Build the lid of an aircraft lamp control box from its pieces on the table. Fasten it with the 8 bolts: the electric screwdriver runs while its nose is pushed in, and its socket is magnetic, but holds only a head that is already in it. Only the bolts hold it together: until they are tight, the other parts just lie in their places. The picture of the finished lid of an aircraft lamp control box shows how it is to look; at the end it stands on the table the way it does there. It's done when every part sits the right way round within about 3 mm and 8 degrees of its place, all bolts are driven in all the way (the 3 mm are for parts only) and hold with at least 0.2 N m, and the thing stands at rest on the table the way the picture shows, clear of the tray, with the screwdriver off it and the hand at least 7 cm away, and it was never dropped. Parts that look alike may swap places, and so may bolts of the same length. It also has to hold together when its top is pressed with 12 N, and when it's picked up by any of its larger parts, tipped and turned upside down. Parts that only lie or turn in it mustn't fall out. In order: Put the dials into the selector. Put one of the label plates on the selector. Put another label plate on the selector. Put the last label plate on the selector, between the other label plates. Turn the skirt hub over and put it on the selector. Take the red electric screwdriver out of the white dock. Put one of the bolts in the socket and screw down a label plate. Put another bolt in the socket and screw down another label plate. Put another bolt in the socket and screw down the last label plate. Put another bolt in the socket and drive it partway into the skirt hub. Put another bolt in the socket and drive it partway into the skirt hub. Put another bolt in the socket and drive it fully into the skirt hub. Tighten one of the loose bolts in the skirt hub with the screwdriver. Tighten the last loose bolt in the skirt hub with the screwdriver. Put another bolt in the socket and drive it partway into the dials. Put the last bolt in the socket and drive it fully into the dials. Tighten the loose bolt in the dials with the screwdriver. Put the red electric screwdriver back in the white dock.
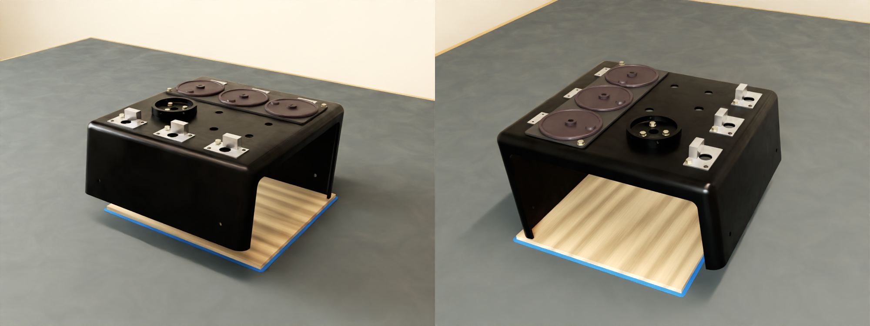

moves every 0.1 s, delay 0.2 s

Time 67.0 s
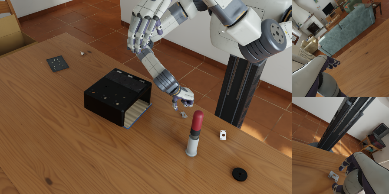C541 R540699460500600500592500540021t515521624i515570625m506544574r490540566l479539560e492649522 L499582407500600500568500573096t515512623i521394624m504394625r487393622l472396602e579584407

R502514500t500503500
R500512500t500499500i499500500
R500508500t500505499i500495499m500500499r500500499l500500499
R500504500t501510498i501491498m500500497r500500497l501500497
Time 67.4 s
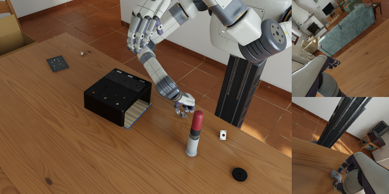C541 R541707460500600500592500539013t515527624i516565625m506544574r490540566l479539560e495653522 L499582407500600500568500573096t515512623i521394624m504394625r487393622l472396602e579584407

R500502500t501511497i502489497
Rt501509498i501492498m500500497r500500497l501501497
Rt499495502i499507502m500500502r500500502l500500502
Rt499495502i499505502m500500503r500500503
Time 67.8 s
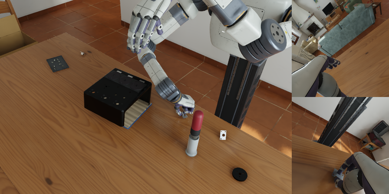C541 R541708460500600500592500539000t516536622i517556623m506544571r490540563l479539557e495653523 L499582407500600500568500573096t515512623i521394624m504394625r487393622l472396602e579584407

Rt500501500i500499500m500500501r500500502l500500501
Rt501509498i501491498m500500497r500500497l500500498
R500500500t501510497r500500497l501500497
Ri501493498m500500497r500500497l501501497
